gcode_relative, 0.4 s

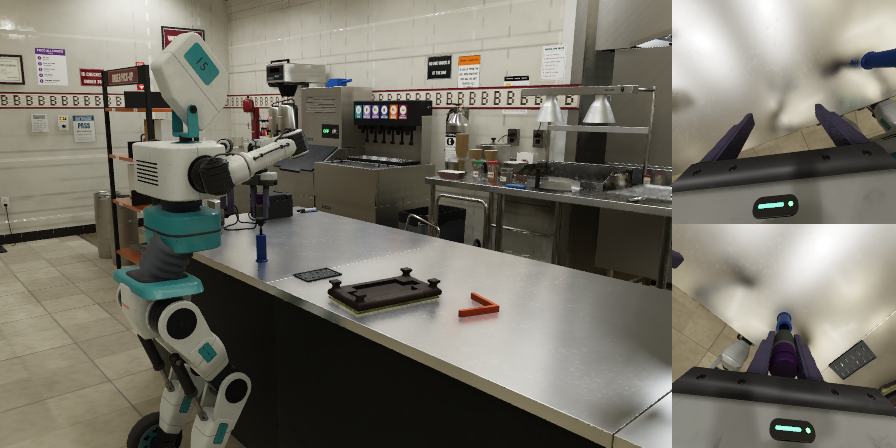R 397 80 182, 0 0 -100, 53 -85 0, 33. L 402 347 173, 0 0 -100, -26 -97 0, 114. Base. Camera -754 -1749 588, 63 75 -20, 77 -64 0

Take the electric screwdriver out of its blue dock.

T1 G91 G1 X0.1 Y0.0 Z56.5 A0.0 B0.0 C0.0 S0.3
T2 G91 G1 X-1.3 Y-6.2 Z4.9
